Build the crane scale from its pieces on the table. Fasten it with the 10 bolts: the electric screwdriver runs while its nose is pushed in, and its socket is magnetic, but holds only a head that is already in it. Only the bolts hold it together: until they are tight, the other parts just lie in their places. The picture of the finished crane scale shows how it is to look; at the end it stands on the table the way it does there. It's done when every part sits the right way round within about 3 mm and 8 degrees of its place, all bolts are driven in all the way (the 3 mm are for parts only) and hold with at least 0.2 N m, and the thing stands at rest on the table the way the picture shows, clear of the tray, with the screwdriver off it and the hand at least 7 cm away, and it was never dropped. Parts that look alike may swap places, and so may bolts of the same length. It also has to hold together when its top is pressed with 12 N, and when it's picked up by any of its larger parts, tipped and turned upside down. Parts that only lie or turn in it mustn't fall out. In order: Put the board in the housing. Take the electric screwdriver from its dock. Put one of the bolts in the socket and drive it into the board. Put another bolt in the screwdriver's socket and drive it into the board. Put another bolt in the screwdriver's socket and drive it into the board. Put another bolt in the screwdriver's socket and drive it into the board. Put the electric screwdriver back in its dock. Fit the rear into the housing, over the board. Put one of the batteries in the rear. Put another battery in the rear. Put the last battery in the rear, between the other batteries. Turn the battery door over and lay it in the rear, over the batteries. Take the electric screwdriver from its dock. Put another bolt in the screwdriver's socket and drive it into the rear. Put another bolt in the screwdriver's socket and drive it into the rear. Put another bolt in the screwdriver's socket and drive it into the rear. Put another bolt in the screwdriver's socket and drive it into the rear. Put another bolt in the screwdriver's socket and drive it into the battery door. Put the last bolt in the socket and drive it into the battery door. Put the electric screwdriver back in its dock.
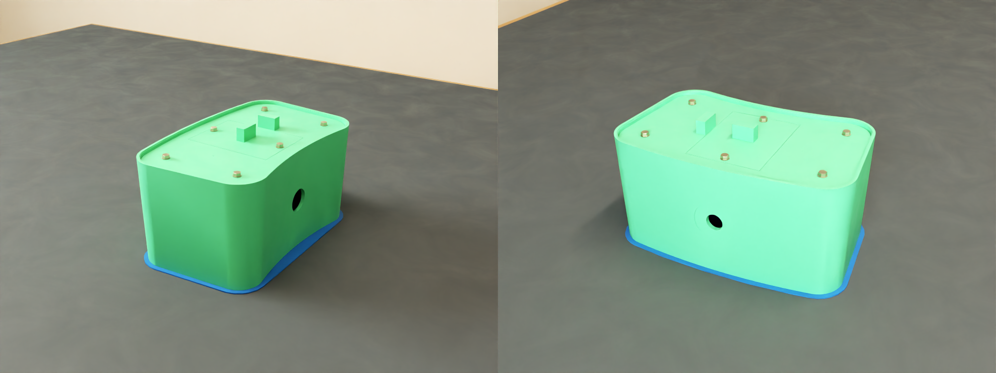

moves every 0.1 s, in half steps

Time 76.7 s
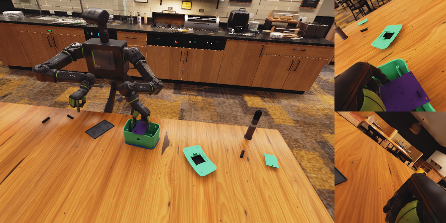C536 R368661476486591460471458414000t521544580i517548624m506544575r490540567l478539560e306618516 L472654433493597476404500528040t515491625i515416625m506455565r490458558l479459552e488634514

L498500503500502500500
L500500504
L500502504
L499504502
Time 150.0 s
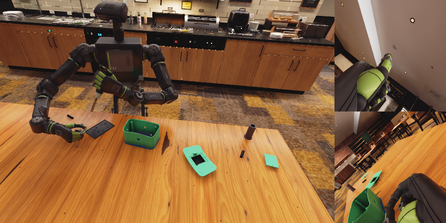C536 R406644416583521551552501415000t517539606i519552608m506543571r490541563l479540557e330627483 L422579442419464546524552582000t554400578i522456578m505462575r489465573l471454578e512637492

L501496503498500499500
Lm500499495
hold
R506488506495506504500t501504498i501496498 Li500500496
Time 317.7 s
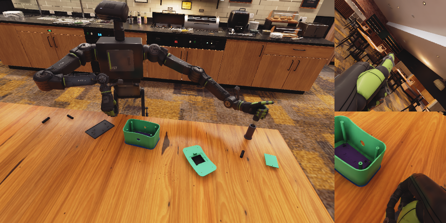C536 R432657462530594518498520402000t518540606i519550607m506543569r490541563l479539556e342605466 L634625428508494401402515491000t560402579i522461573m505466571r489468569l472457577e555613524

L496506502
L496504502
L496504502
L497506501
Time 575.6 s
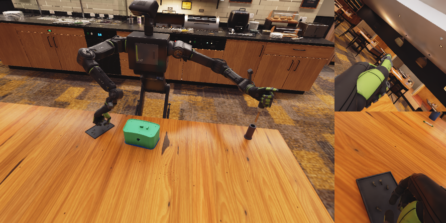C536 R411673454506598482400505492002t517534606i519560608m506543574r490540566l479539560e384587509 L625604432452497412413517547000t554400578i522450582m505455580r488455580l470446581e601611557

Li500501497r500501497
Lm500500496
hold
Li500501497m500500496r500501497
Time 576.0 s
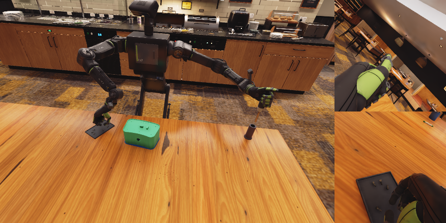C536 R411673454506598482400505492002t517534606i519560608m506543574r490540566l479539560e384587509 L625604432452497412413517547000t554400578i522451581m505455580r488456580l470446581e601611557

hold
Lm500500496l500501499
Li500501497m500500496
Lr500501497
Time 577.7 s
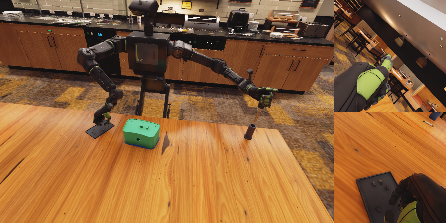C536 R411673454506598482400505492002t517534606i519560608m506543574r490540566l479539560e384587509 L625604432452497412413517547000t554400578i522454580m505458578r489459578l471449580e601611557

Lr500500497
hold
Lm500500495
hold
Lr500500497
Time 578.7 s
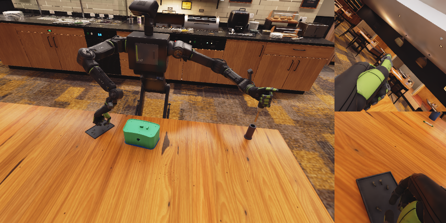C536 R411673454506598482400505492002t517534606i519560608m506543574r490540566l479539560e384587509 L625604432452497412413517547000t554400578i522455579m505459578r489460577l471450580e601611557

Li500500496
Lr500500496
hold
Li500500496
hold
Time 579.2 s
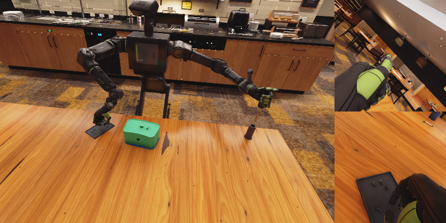C536 R411673454506598482400505492002t517534606i519560608m506543574r490540566l479539560e384587509 L625604432452497412413517547000t554400578i522455579m505459577r489460577l470450579e601611557

hold
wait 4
R498500499500502500500
R499504495500504500500
R500506493498506499500
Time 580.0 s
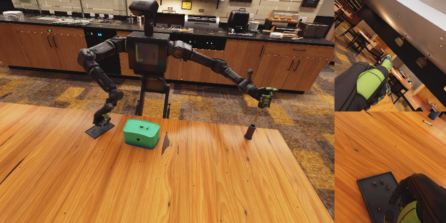C536 R411674453506598481400505494002t517534606i519560608m506543574r490540566l479539560e385588509 L625604432452497412413517547000t554400578i522455579m505459577r489460577l470450579e601611557

R500506493498506499500
R499506495501504498500
R500506496501504498500
R499506497
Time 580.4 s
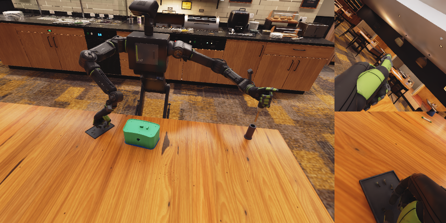C536 R411676451506598481400506498002t517534606i519560608m506543574r490540566l479539560e387590508 L625604432452497412413517547000t554400578i522455579m505459577r489460577l470450579e601611557

R498508499
R497508501
R499508502
R498508503
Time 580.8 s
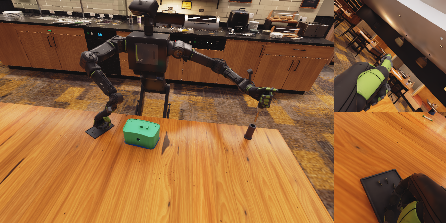C536 R411678451506598481400506498002t517534606i519560608m506543574r490540566l479539560e387592508 L625604432452497412413517547000t554400578i522455579m505459577r489460577l470450579e601611557

R498508503
R498506503
R499506502
R499504502
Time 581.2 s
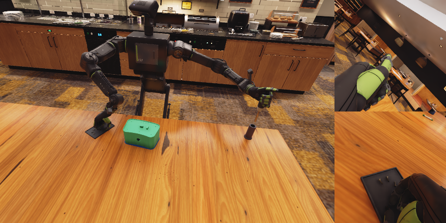C536 R411679451506598481400506498002t517534606i519559607m506543574r490540566l479539560e388593508 L625604432452497412413517547000t554400578i522455579m505459577r489460577l470450579e601611557

R499498502
hold
Ri499500501
hold
hold
hold
hold
Ri499501500
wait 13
Rt500505500i500496500
hold
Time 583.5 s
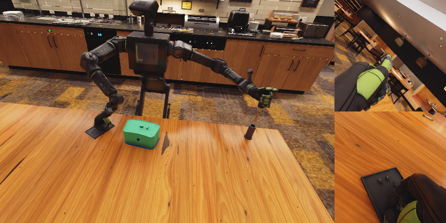C536 R411679451506598481400506498001t517535606i518559608m506543574r490540566l479539560e388593508 L625604432452497412413517547000t554400578i522455579m505459577r489460577l470450579e601611557

Ri500495500
Ri500495500
Ri500495500
Rt500503500i500496500
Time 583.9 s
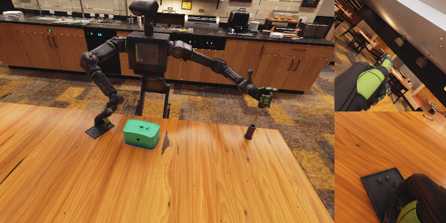C536 R411679451506598481400506498000t517539607i519553608m506543574r490540566l479539560e388593508 L625604432452497412413517547000t554400578i522455579m505459577r489460577l470450579e601611557

Rt500504500
R499500502t500501499i500498499r500500499
Rm500501498r500500498l500500498
Rm500500497r500500497
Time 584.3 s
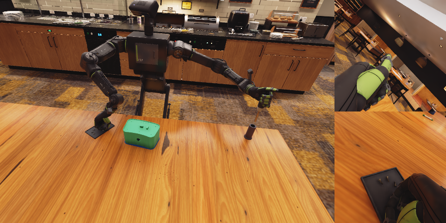C536 R411679451506598481400506498000t517539607i519552608m506543573r490540565l479539559e388593508 L625604432452497412413517547000t554400578i522455579m505459577r489460577l470450579e601611557

hold
Ri500499499m500500498l500501499
Rl500501499
Rr500501499
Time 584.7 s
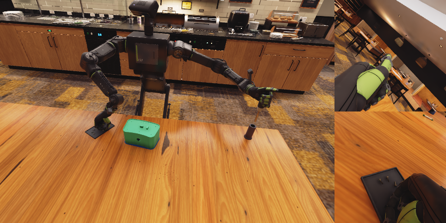C536 R411679451506598481400506498000t517539606i519552608m507544571r490540563l479540557e388593508 L625604432452497412413517547000t554400578i522455579m505459577r489460577l470450579e601611557

hold
hold
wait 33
Rt501501499
R499490502 L487494506500502500500
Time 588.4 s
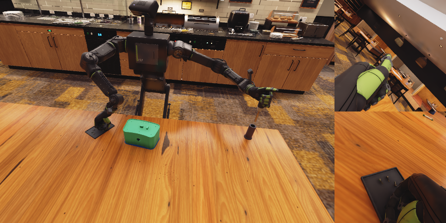C536 R411679451506598481400506498000t517539606i519552608m507544571r490541562l479540557e388593508 L625604432452497412413517547000t554400578i522455579m505459577r489460577l470450579e601611557

R497464501502498497500 L461494512497510501500
R495448501507494492500 L436494518495518501500
R494458503514488485500t500501500 L414490523494522503500
R494474503518484478500 L401488525494526503500r500500496
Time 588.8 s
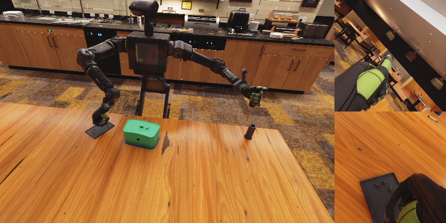C536 R411671451515598489401514492000t518539606i519552608m507544571r490541562l479540557e383588510 L609603436441492420420517558000t554400578i522455579m505459577r489460577l470450579e601613561

R493482500519482476500 L399488526494528503500
R493488500519482476500 L399490526492528502500
R495490501517482475500 L400490524492528502500i500500496
R492492502514480473500 L401490525494528503500
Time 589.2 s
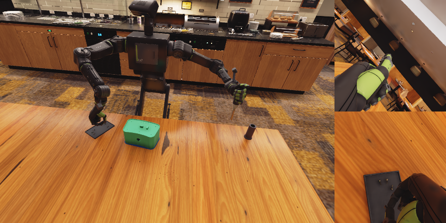C536 R410668452534594506408534482000t518539606i519552608m507544571r490541562l479540557e377588513 L586601442426486434433519572000t554400578i522455579m505459577r489460577l470450579e600615565

R491492504509478473500 L402488524492528505500
R492492505506478474500e474504517 L401486523491528504500
R492492505503478472500 L399486522492528502500
R492492505498478471500 L399490522492526502500
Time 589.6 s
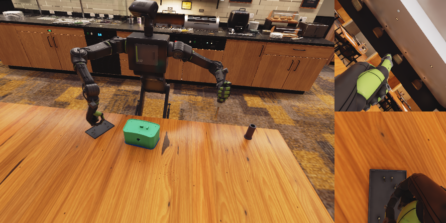C536 R410667452549586516419551471000t518539606i519552608m507544571r490541562l479540557e371589517 L567600447416480450446521582000t554400578i522456579m505459577r489460577l470450579e600618565

R495492504496478472500 L398488523492526502500
R494494506496478472500 L398492523492528502500
R494492506494478471500 L398492523492528502500
R494490503491480472500 L398490523492526502500r500500496e483518469
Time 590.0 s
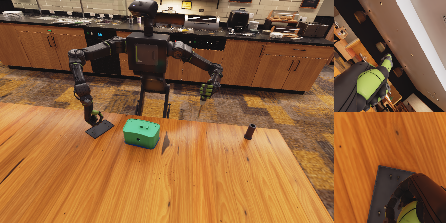C536 R409665453564573523441567455000t518539606i519552608m507544571r490541562l479540557e364593523 L541598453408474472466526590000t554400578i522456579m505459577r489460577l470450579e599621560

R492492505491480472500 L399490522492526502500
R492492505490480471500t499501500 L399490522492528502500
R494496506490480471500 L396494522492528502500m500499495
R495492504489480472500 L395490524492526502500
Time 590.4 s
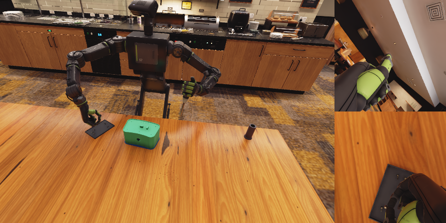C536 R408663454575560529464573442000t517539606i519552608m507544571r490541562l479540557e361598527 L518596458405470494484531594000t554400578i522456579m505459577r489461577l470450579e594626551

R495492504487480471500 L395492524492526502500
R492492505487482471500t500501499i500498499 L395492524492526502500
R494494506486482473500 L395492524492526502500i500500496m500499495
R496494507486482473500 L396492522492526502500r500500496
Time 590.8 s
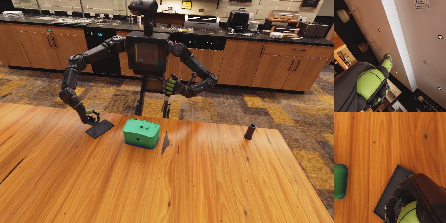C536 R408662455582546535489571431000t517539606i519552608m507544571r490541562l479540557e360604530 L495595464407467515502536593000t554400578i522456579m505460577r489461576l471450579e586631539

R497494505484482472500 L397490521492526502500
R497492505484484472500 L397490521492526502500
R499492506483484474500 L397490521492526502500m500499495e435520434
R500492507480484474500 L396490522492526502500
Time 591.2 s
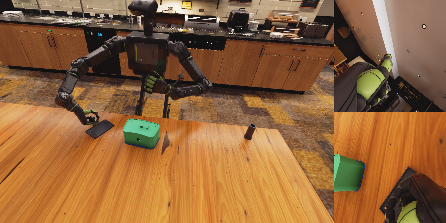C536 R407660456585534540512562422000t517539606i519552608m507544571r490541562l479540557e362611530 L473593469413465536520542588000t554400578i521456578m505460577r489461576l471450579e574636525

R500492507479486473500 L395490524492526502500
R499490506478488475500 L397490525492526502500
R499490506475492476500 L398492523492526502500r500500496
R499490506473494479500e507516504 L396492522491526504500i500500496
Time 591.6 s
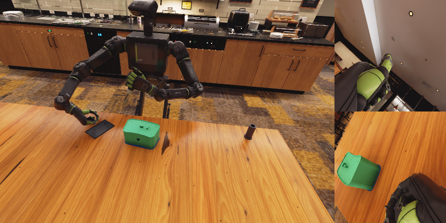C536 R407658457587526542528545415000t517539606i519552608m507544571r490541562l479540557e365617530 L453592475422465553534547581000t554400578i521456578m505460576r489461576l471450579e557637512

R498492508472498481500 L393490523491524504500m500499495
R499490506469502482500 L399490522490524501500l500501499
R499492509468506483500e500536528 L419492519492520502500
R499492509470506484500 L444492516495514501500m500499495
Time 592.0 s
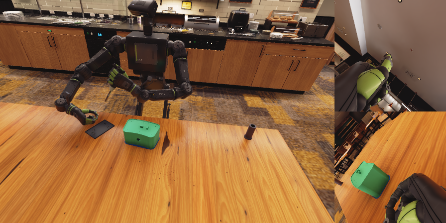C536 R406657458591523534531517407000t517539606i519552608m507544571r490541562l479540557e364622535 L430591480436467569547554570000t554400578i521457578m505460576r489462576l470451579e536634502

R500492507470506484500e507540523 L476494509r500500496
R503490506473506486500
R504494505485504494500 Lm500499495
L503494502497500501500i500500496
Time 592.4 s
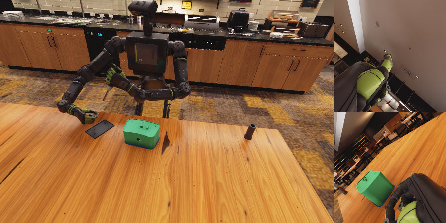C536 R406656458594521528528500404000t517539606i519552608m507544571r490541562l479540557e364628539 L428590481436467570548554569000t554400578i521457578m505461576r489462575l470451579e533633501

L502498501
Lm500499495
hold
Lr500500496
Lm500499495
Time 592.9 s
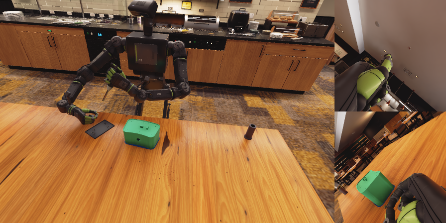C536 R406656458594521528528500404000t517539606i519552608m507544571r490541562l479540557e364628539 L428591481437468570549554569000t554400578i521457578m505461576r489462575l470451579e533633501

hold
L502496504497500501500
hold
hold
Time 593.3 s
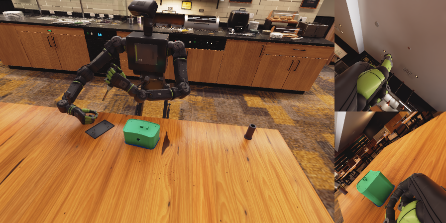C536 R406656458594521528528500404000t517539606i519552608m507544571r490541562l479540557e364628539 L428591481437468570548555568000t554400578i521457578m505461575r489462575l470451579e533633501

hold
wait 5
R505488503500498504500t501503499i501497499
R512468507497496517500t501506497i501494497m500500498r500500499l500500498
R520452509494494526500t502509495i502491494m500500497r500500497
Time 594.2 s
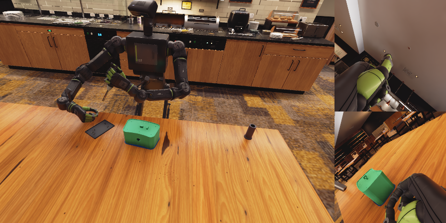C536 R407652459591529530530501405000t517539606i519552608m507544569r490541562l479540556e362627541 L428591481437468570548555568000t554400578i521457578m505461575r489462575l470451579e533633501

R524444514493494531500m500500497l500501498
R526442515493494531500t502510495m500500497r500500497l501501498
R524446514493494528500m500500497r499501497l500501498
R519456511493494524500m500500497l500501498
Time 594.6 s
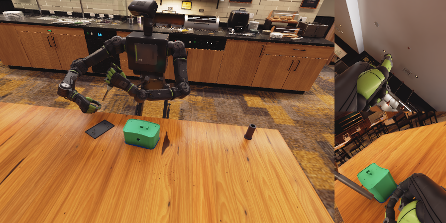C536 R411642461582547531534503406000t518539606i519552608m507544566r490541559l479541554e355618544 L428591481437468571548555568000t554400578i521457578m505461575r489462575l470451579e533633501

R510476506t501509495m500500497r500501498l500500498
R503492502500500504500m500501498r500501498l500500498
hold
Rm500501499
hold
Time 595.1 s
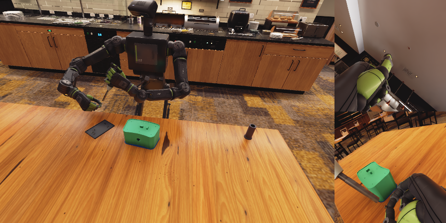C536 R412640462579553532535504406000t518539606i519552608m507545563r490543556l478541551e354615544 L428591481437468571548555568000t554400578i521457578m505461575r489462575l470451579e533633501

L503496502
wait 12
R503496502
R511484502503504499500
R517474503507508500500
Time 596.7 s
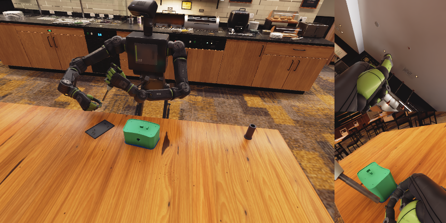C536 R413639462579552531534505406000t518539606i519552608m507545563r490543556l478541551e353615544 L428591481437468570548555568000t554400578i521457578m505461575r489462575l470451579e533633501

R514478504
R508484502
R503490502500502500500
R501492503
